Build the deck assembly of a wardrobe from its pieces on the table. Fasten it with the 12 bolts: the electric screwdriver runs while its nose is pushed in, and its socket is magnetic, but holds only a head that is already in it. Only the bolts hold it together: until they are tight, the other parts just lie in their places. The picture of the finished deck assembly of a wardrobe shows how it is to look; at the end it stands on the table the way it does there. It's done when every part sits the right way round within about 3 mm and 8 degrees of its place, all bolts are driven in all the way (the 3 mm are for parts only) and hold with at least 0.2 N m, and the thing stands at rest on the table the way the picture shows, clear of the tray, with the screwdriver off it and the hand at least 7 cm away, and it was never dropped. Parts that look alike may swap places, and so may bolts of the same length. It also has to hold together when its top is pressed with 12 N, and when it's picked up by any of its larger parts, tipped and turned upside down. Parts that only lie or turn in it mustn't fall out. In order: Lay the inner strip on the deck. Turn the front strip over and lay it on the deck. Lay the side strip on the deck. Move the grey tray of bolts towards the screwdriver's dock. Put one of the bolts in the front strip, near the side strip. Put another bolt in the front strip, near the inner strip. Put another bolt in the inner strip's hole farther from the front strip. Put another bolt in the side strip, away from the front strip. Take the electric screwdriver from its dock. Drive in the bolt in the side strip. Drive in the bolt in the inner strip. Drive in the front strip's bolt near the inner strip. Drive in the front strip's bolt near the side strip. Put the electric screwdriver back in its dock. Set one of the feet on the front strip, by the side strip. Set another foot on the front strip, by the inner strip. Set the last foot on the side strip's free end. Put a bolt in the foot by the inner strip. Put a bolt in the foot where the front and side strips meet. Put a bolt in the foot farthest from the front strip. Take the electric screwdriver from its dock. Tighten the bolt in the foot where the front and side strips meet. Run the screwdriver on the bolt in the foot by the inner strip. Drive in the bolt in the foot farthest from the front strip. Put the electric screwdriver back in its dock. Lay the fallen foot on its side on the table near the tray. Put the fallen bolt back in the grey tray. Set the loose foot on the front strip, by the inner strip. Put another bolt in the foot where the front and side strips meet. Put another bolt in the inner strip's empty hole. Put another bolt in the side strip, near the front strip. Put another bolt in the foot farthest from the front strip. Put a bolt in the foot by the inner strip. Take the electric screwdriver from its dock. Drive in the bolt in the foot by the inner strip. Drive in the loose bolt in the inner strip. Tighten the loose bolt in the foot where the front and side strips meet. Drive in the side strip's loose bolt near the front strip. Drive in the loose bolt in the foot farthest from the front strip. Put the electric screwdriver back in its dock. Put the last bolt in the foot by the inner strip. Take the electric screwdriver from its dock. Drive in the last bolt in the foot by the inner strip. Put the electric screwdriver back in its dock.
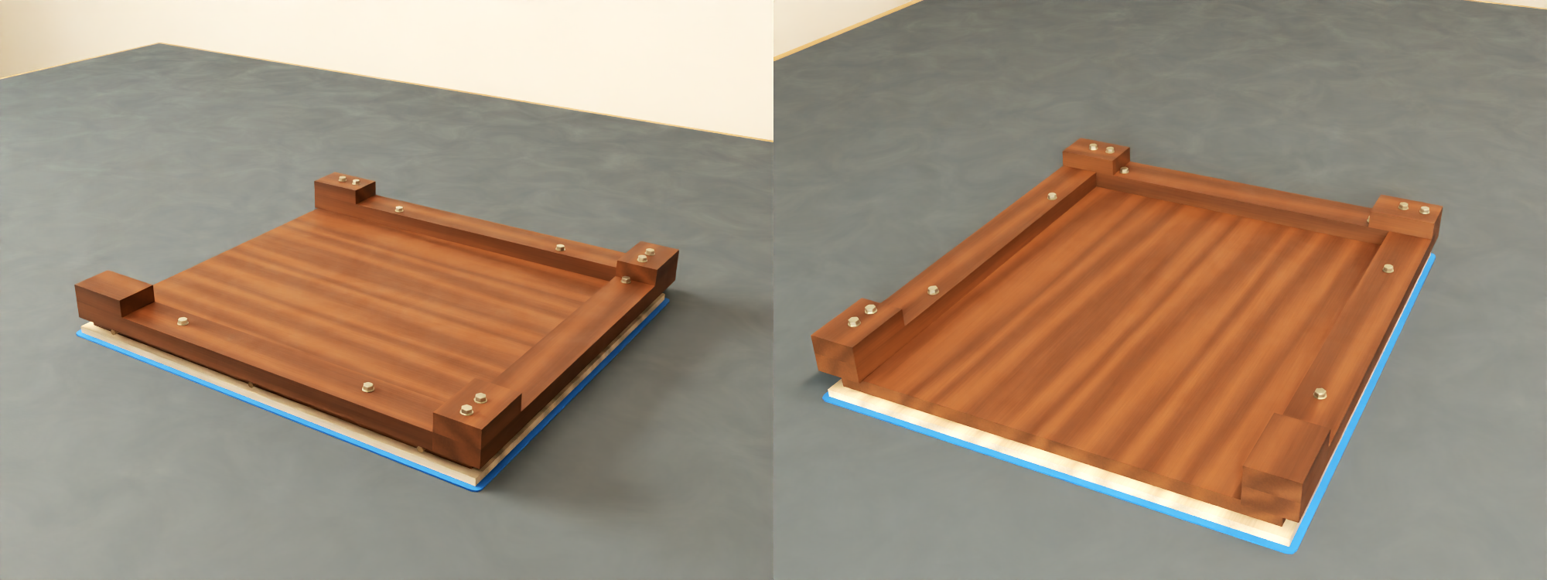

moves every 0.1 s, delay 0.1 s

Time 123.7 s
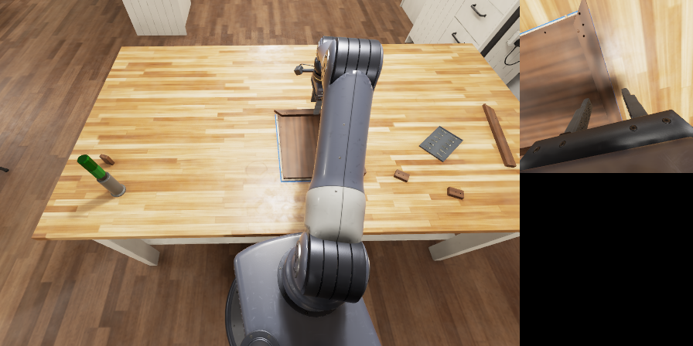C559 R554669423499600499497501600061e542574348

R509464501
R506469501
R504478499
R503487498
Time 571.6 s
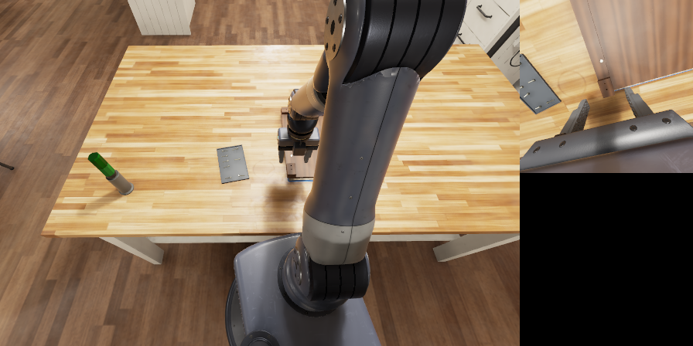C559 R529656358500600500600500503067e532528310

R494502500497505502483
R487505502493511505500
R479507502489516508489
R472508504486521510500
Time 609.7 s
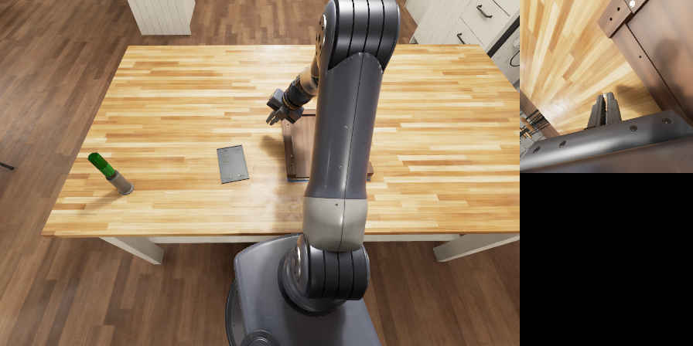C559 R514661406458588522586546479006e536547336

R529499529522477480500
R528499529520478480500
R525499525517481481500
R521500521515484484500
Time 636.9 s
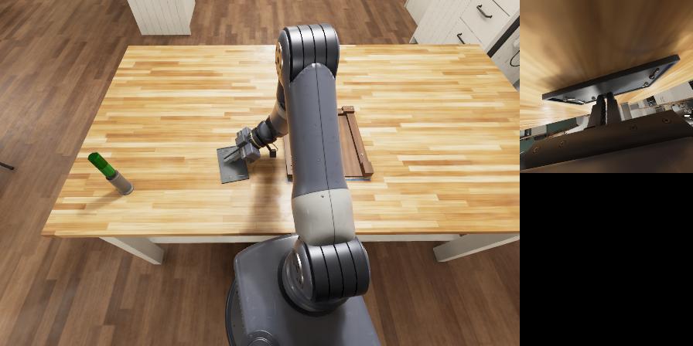C559 R472675371423561483521500402006e522561347

R507484498497499495500
R514479495494496490500
R521475491490494483500
R529476488488493476500
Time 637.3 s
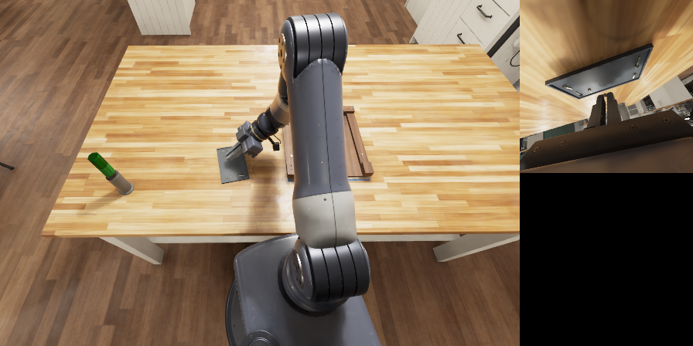C559 R478666369434570474525487404006e523553341

R537481487488493470500
R543488489491494465500
R545494492496496463500
R545498493502497463500
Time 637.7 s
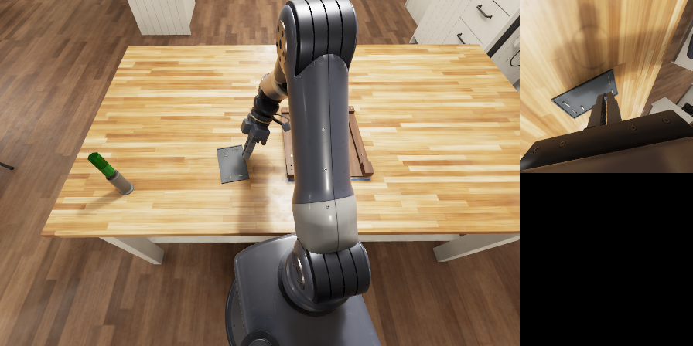C559 R492661364470587460522465409006e521546335

R547500493508498463500
R547500494513498464500
R545499496518498467500
R541498497521498471500
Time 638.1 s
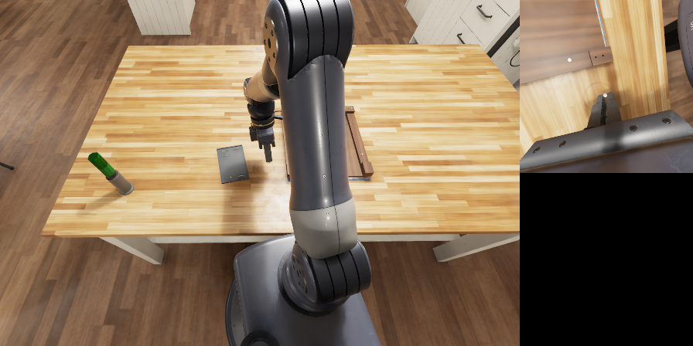C559 R512661362521594473506471404006e517541328

R533499497521498477500
R525501498518498483500
R516504499513498490500
R510506499508499495500
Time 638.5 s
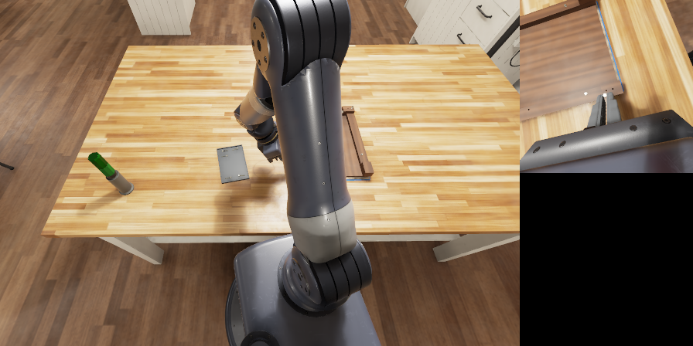C559 R525661361549587499503498400006e514538322

R505506499
R501504499
hold
hold
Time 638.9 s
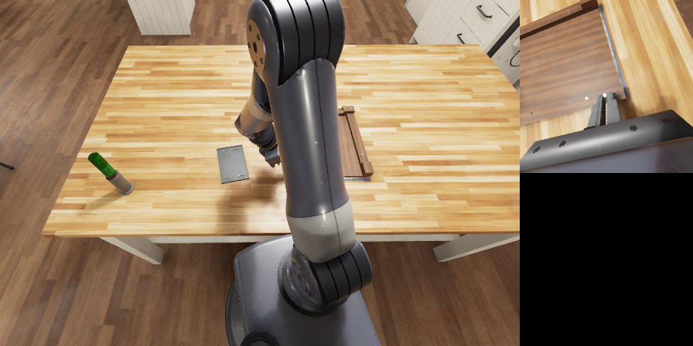C559 R527664361552586504503502400006e512538322

hold
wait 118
R501501500
R501502500
R501502500500499500500
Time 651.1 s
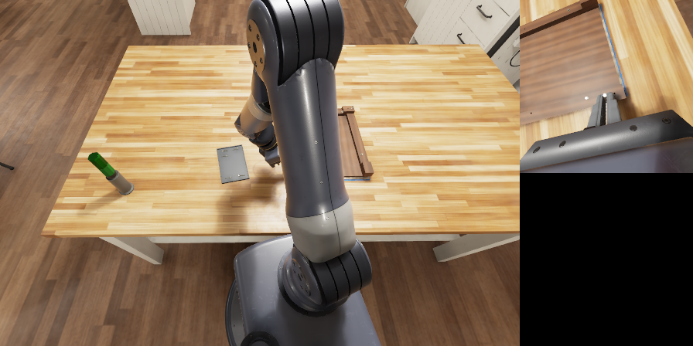C559 R527664361551586504503502400006e512539323

R501502500
R502502499
hold
R501501499
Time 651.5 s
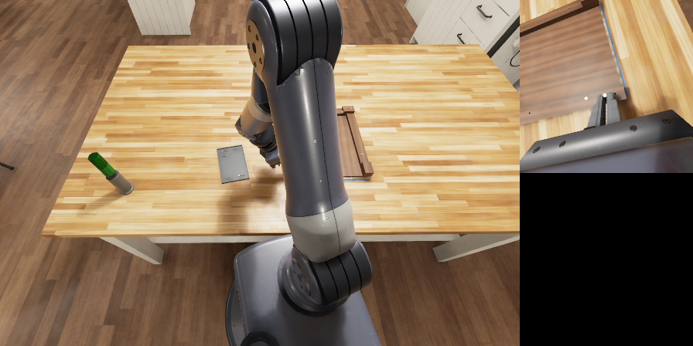C559 R528665361552586504504502400006e512539323

hold
R500501499
hold
R501500500
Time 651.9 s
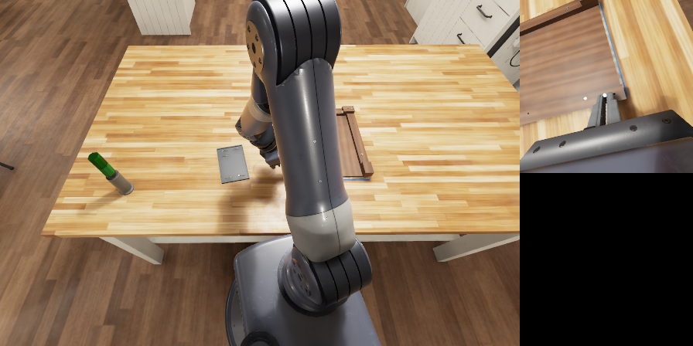C559 R527665361552586504504502400006e512539324

R501500500
hold
hold
hold
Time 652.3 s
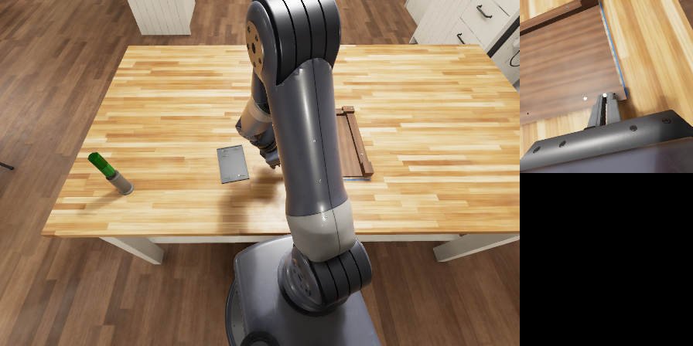C559 R528666361552586504504502400006e512540324

hold
hold
R500501499
R500502499
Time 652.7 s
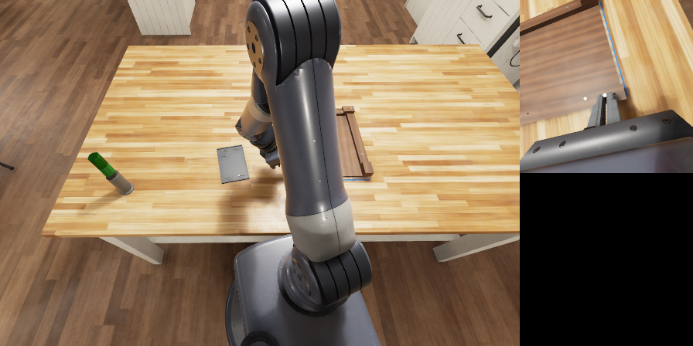C559 R528666361552586504504502400006e512540324

R501502500
R501501500
hold
R500500499500500500515
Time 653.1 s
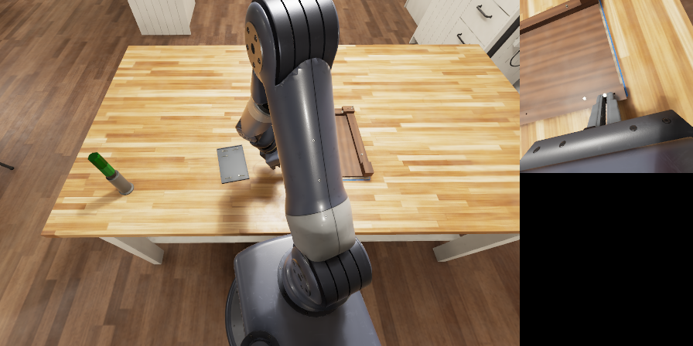C559 R528667361552586504504502400006e512540324

R501500499500500500505
hold
hold
R500499500
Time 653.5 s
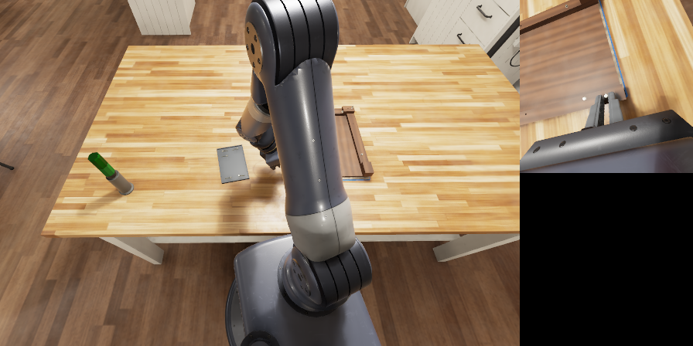C559 R528667361552586504504502400011e512540325

hold
hold
hold
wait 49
R501497499
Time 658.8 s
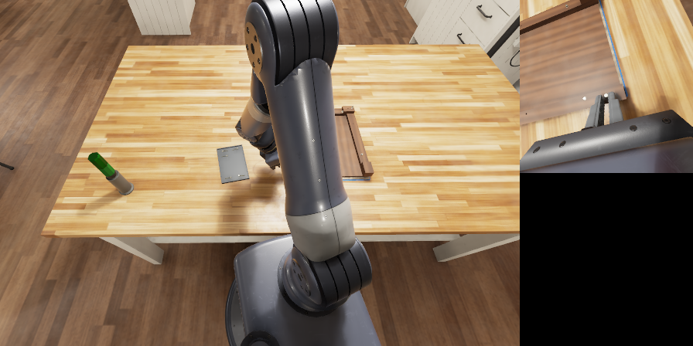C559 R528667361552586504504502400011e511540324

R500494499500500500503
R495490498
R489486497500498500504
R480481496499496501500
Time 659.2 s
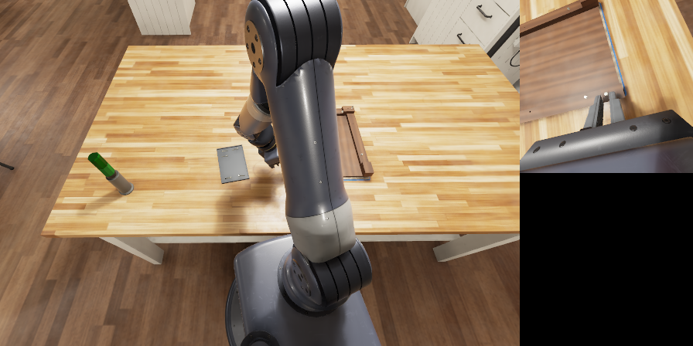C559 R526663360552586504505502400017e512539323

R471478497499494501504
R461479497498492502500
R456481496497491503503
R452483495497490503500
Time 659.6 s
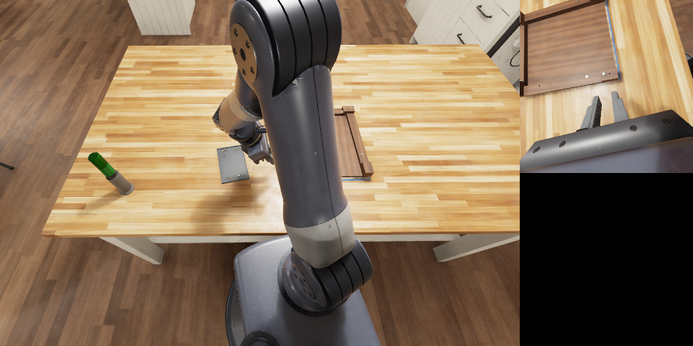C559 R511654359549587508515500401024e509535314

R450484494497490503503
R450484494496490503500
R448482494496489504504
R449482493496488505500
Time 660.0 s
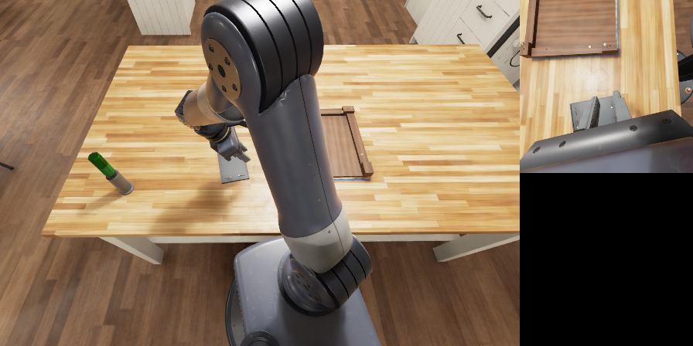C559 R486646356543590511533496406031e502533306

R450482493496487505503
R450483494495487505500
R450485495495487505504
R449486495495487505500
